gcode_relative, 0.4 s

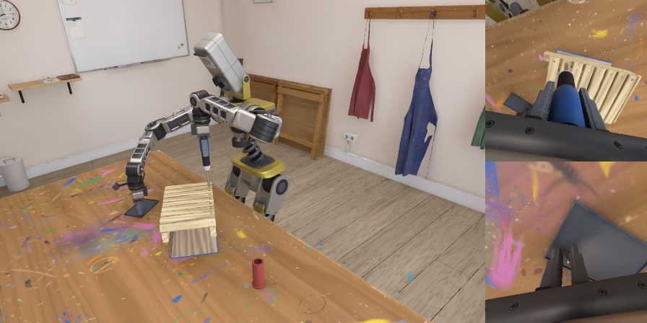R 540 -137 19, 6 -2 -100, -29 -96 0, 12. L 328 145 332, 1 0 -100, 53 85 0, 36. Base. Camera 992 1244 868, -55 -72 -42, -77 63 -6

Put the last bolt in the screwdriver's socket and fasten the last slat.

T1 G91 G1 X0.5 Y0.3 Z-3.9 A0.9 B2.6 C0.0 S12.4
T2 G91 G1 X0.0 Y0.0 Z0.0 A0.0 B0.0 C0.0 S26.2
